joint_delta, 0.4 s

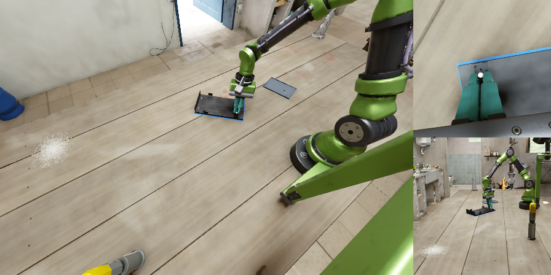R joints 13 30 28 115 -17 53 45, 336 106 38, -17 17 -97, 70 71 0, 6. Camera 37 463 531, 43 -28 -85, -55 -84 0

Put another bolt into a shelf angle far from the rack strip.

R508518505498511500486498
